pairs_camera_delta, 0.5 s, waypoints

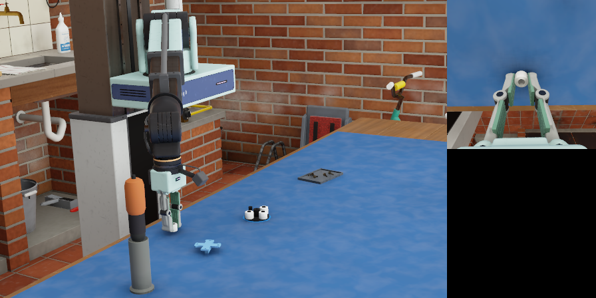R -121 172 1736, 4 97 25, -52 24 -82, 19. Base. Camera 1379, -4 -97 -25

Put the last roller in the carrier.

position x=+68 y=-49 z=+18 rotation rx=+4.4 ry=+7.7 rz=-1.8 grip=-11
